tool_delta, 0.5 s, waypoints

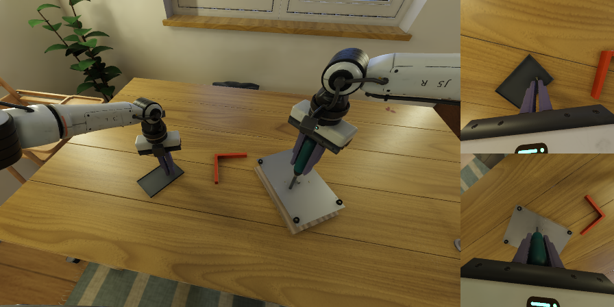R 194 412 312, 0 100 0, -61 0 79, 31. L -224 576 406, 1 100 -7, 98 0 18, 7. Base. Camera 1364, 0 76 65, 100 0 0

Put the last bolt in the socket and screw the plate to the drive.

R498501500500501500470 L503501513499500491493
